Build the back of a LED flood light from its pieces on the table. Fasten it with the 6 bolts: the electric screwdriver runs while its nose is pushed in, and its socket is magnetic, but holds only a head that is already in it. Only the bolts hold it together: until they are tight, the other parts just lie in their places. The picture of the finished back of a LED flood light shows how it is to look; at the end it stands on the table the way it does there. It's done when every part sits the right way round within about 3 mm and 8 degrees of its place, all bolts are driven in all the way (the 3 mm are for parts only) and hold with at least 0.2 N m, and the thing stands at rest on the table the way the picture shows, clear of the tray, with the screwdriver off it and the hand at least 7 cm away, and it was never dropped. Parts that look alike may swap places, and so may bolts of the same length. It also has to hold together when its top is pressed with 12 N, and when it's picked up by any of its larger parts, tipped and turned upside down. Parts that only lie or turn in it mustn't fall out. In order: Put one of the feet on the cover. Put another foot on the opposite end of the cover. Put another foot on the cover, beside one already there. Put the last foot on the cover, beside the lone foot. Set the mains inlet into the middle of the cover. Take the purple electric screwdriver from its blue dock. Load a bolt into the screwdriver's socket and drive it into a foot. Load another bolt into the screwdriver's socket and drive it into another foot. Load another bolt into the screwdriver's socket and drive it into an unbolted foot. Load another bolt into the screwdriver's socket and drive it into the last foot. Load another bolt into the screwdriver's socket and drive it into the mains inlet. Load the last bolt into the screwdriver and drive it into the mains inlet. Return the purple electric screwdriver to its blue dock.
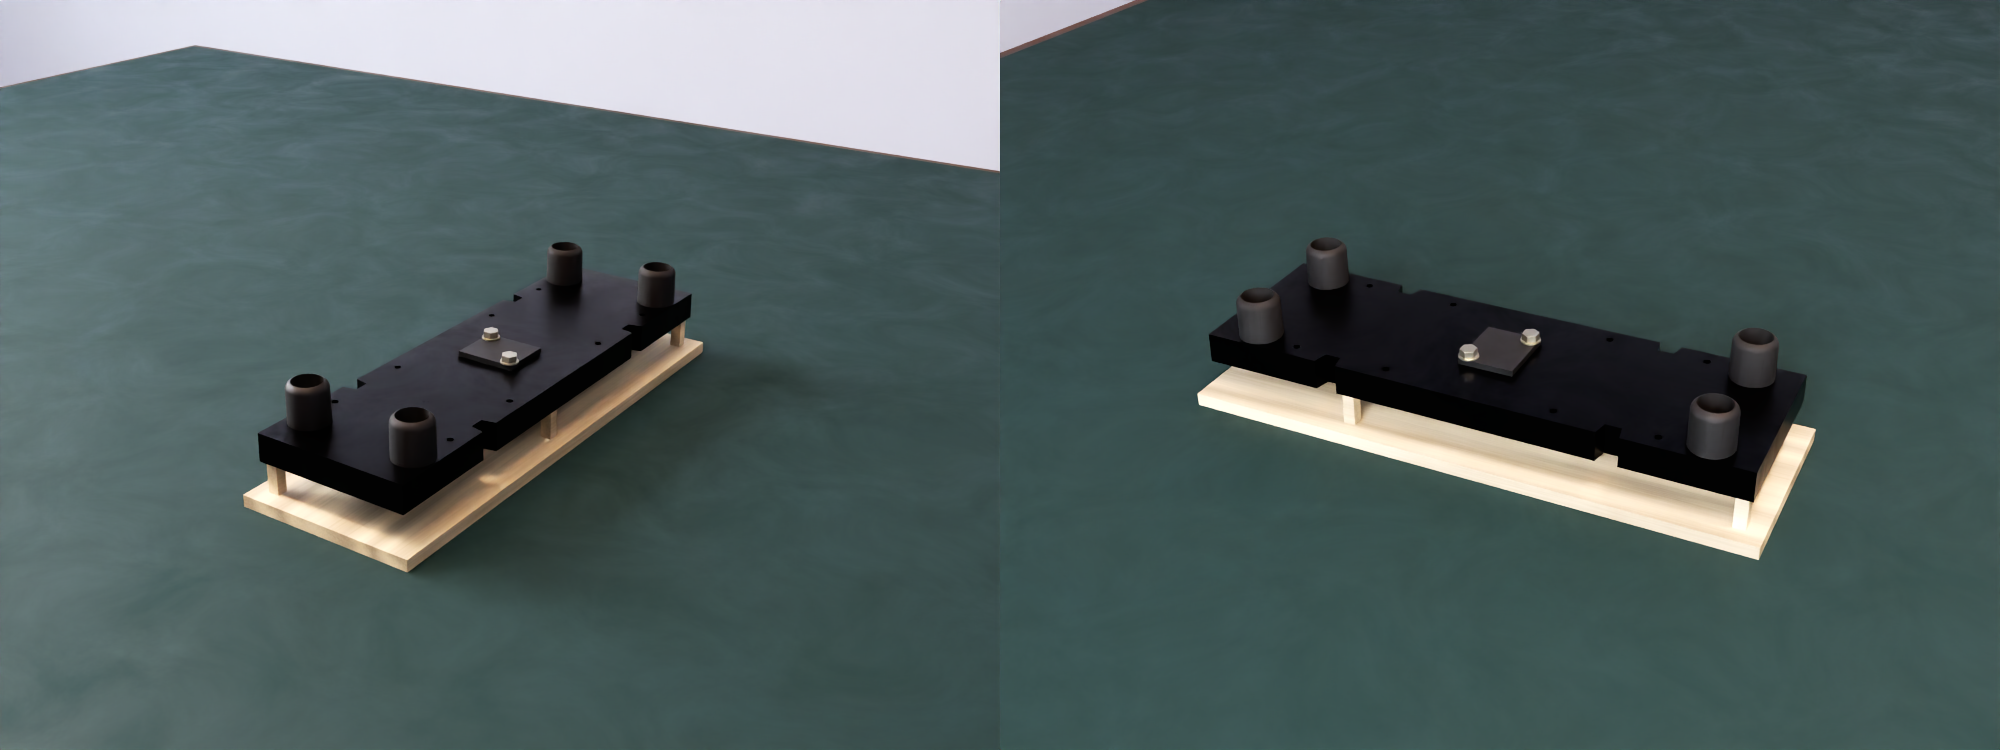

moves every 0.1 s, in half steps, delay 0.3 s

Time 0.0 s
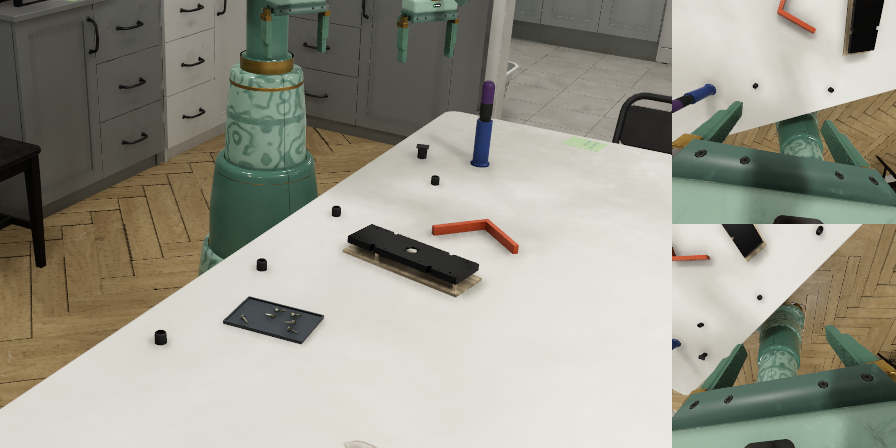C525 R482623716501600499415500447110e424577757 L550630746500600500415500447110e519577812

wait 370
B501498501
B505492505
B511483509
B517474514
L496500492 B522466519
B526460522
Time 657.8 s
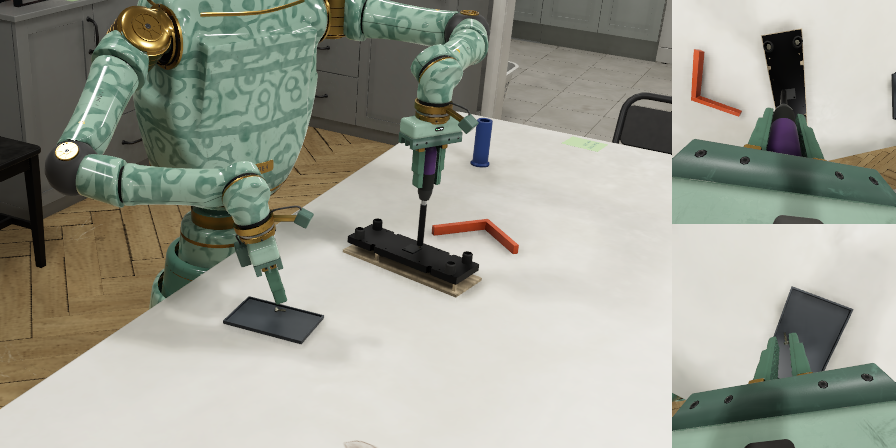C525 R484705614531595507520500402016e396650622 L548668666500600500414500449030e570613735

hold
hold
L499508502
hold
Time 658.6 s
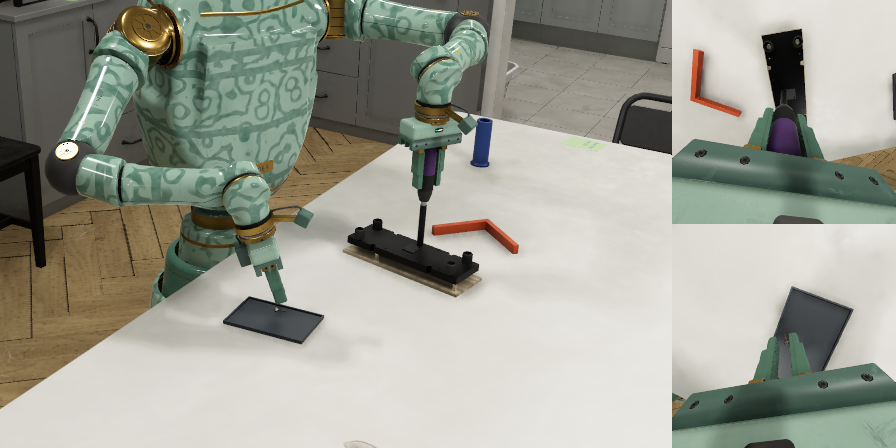C525 R484705614531595507520500402016e396650622 L548669666500600500414500449030e570613735

L500510500
hold
hold
hold
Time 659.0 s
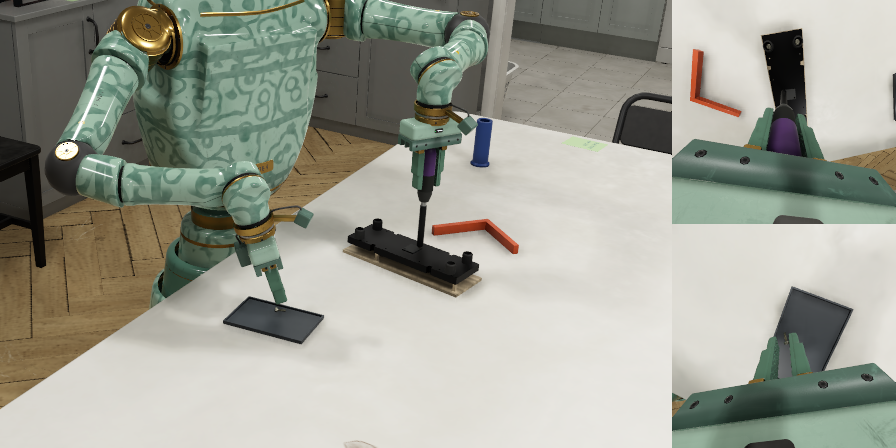C525 R484705614531595507520500402016e396650622 L548669666500600500414500449030e570613735

hold
Le500472500
R500500500
R500502500 L499508502
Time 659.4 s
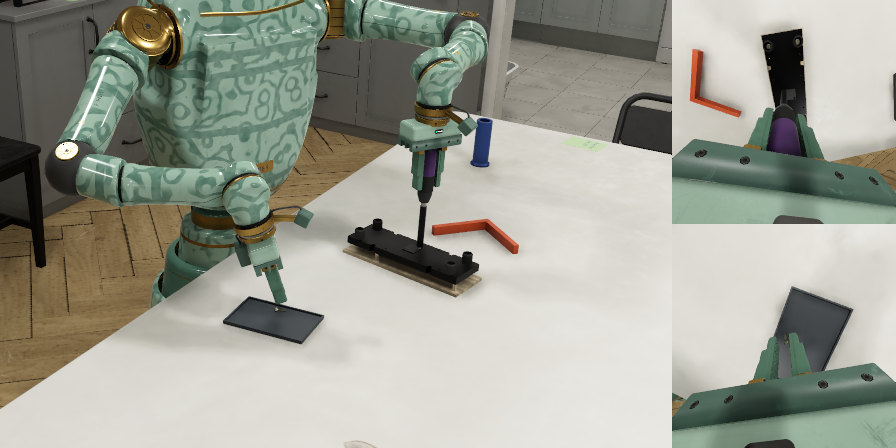C525 R484705614531595507520500402016e396650622 L548670666500600500414500449030e570613735

R500508500500500500503
R500512500 L499510502
R500514500
R500516500500500500496
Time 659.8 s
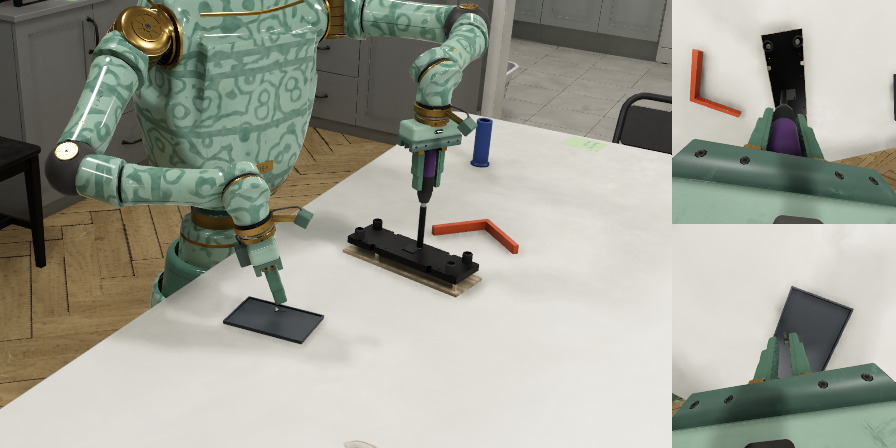C525 R484705614531595507520500402016e396650622 L548670666500600500414500449030e570609735

R500514500
R500510500 L500510500
R500506500
R500504500
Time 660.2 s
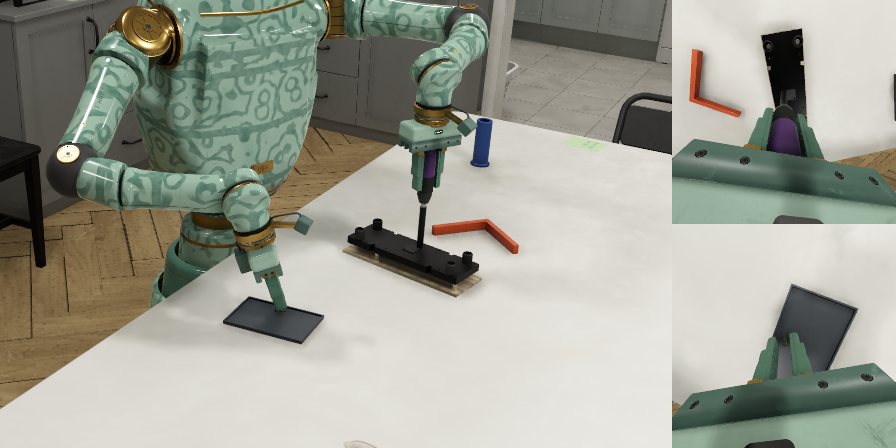C525 R484708614531595507521500402015e396651623 L548670666500600500414500449030e570609735

R500504500
hold
R500502500 L499510502
R501502498
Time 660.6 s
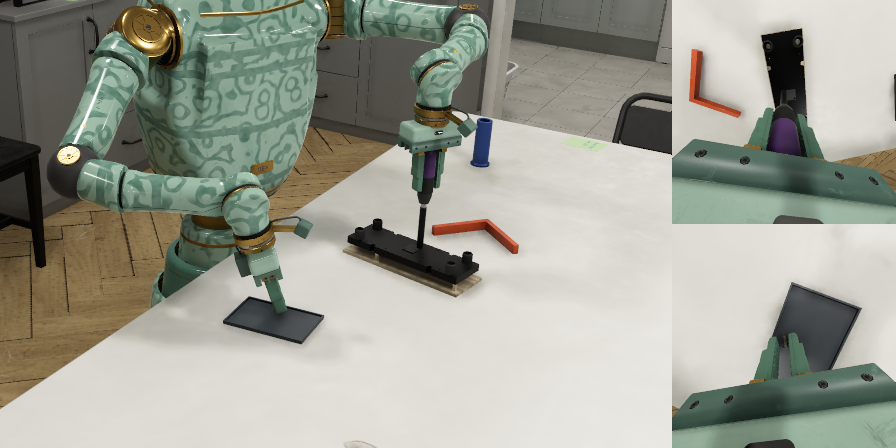C525 R484710614531595507521500402015e396652623 L548670666500600500414500448030e570609735

hold
hold
R500500500500500500485
hold
